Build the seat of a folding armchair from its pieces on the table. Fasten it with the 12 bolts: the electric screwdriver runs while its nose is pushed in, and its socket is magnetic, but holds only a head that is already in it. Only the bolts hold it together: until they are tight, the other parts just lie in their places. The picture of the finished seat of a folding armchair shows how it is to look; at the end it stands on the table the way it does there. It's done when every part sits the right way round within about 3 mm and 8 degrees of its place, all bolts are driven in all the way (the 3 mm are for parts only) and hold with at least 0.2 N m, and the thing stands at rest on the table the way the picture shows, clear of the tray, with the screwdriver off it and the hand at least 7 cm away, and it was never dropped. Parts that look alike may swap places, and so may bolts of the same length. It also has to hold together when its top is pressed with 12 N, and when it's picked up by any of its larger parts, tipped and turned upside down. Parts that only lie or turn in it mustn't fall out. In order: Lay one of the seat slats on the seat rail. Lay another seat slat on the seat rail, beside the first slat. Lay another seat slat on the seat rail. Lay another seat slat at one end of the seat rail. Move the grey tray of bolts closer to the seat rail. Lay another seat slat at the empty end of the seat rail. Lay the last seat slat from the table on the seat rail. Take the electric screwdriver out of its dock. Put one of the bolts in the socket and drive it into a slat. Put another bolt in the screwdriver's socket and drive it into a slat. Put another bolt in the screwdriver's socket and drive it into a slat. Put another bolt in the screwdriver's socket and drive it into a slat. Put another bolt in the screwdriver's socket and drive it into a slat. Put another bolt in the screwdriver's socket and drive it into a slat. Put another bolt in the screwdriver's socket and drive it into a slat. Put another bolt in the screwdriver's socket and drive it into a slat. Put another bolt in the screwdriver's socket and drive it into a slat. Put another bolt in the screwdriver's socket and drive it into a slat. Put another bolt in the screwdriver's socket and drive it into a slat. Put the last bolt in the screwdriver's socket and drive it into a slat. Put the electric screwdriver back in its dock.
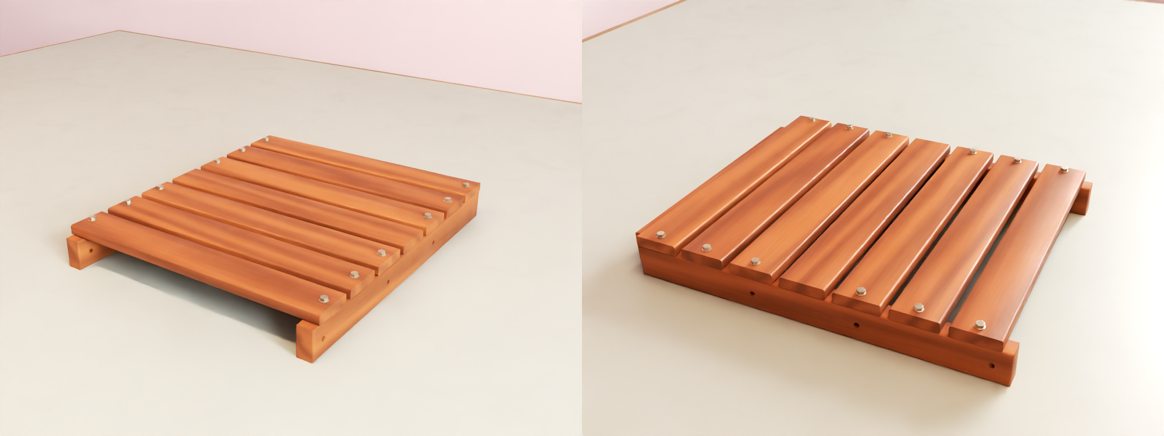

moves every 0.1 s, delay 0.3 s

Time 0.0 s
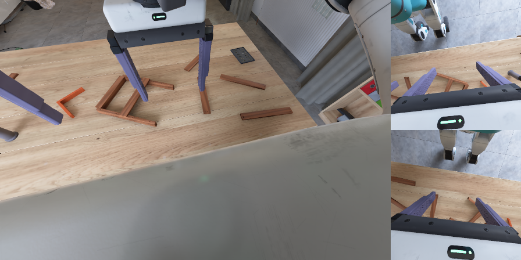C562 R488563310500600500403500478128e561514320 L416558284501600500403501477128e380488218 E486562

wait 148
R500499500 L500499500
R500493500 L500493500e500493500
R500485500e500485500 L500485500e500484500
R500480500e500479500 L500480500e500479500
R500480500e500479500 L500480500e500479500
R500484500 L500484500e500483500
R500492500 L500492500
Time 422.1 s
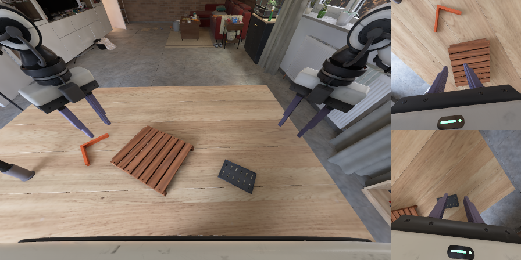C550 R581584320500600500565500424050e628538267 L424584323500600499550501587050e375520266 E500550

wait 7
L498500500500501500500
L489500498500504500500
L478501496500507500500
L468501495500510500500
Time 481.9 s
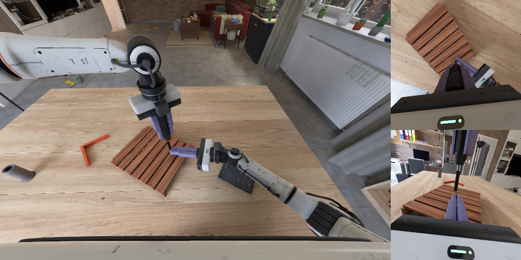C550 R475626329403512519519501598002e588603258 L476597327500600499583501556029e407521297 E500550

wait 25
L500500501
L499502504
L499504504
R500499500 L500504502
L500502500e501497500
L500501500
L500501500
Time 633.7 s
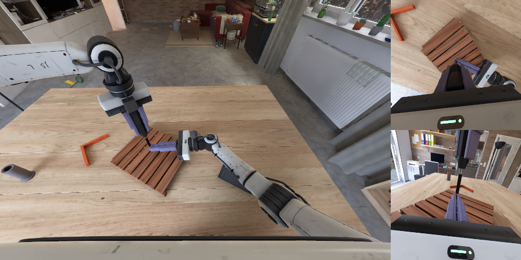C550 R452625332401512498498500600002e559602270 L453598332500600499583501556029e392524288 E500550

L499502499
L499502500
L499502500e500497500
L500502500500509500500
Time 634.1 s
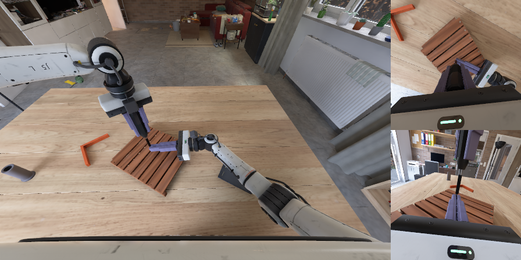C550 R452626332401512498498500600002e559602270 L453599332500600499583500556029e392525288 E500550

L500502500500527500500
L500503500500540500500
L501502499500545500500
L501502499500546500500
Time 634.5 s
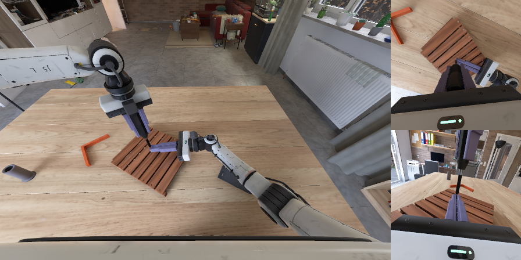C550 R452627332401513498498500600001e559602270 L453600332500600499589500546029e392525288 E500550

L501503499500546500500e501501501
L501503499500545500500
L501502499500545500500
L500502499500546500500
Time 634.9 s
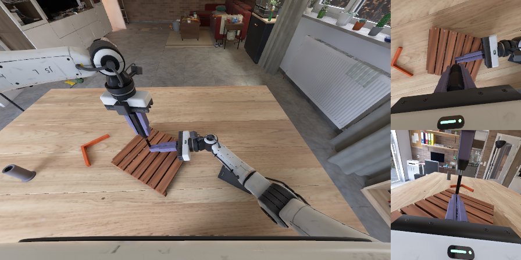C550 R452627332401513498498500600001e559602270 L453600332500600499598500480029e392527288 E500550

L500502499500546500500
L500502499500545500500
L501502499500543500500e500500500
L501502499500533500500
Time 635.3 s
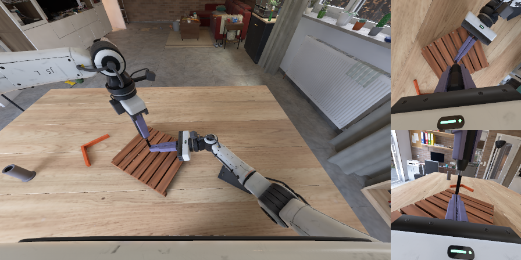C550 R452627332401513498498500600001e559602270 L453600331499600499562500422029e392527288 E500550

L501502499500513500500
L500502499500499500500
L500502499500494499500
L500502499500493499500
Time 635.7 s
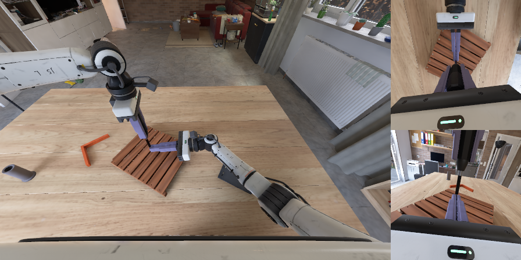C550 R452627332401512498498500600001e559602270 L453600331499600500514500401029e392528288 E500550

L501501499500493500500
L501501499500493500500
L501502500500493500500
L500502500500494499500
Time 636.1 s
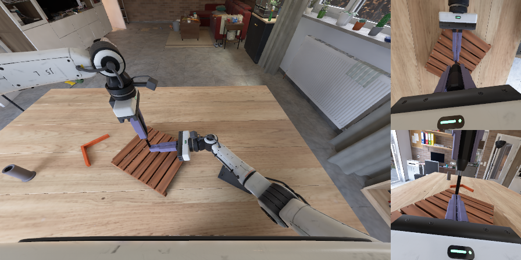C550 R452627332401512498498500600002e559602270 L453600331499600500522500402029e392528288 E500550

hold
hold
L501501499500500500500
hold
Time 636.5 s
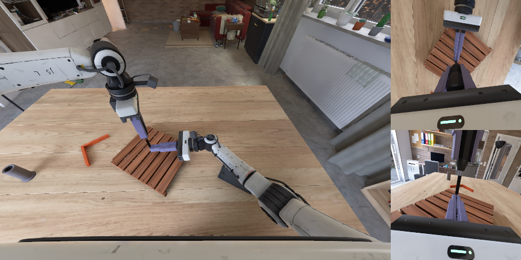C550 R452627332401512498498500600001e559602270 L453600331500600500531500405029e392528288 E500550

hold
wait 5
L501502499500494500500
L501502499500477500500
L501501499500461499500
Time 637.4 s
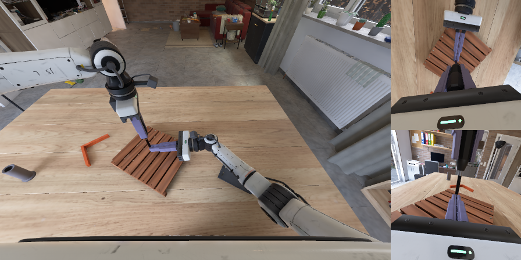C550 R452626332401512498498500600002e559602270 L453600331499600500531500405029e392528288 E500550

L501501500500455499500e500497499
L501501500500455499500
R500499500 L501501500500455499500
L500501500500455499500
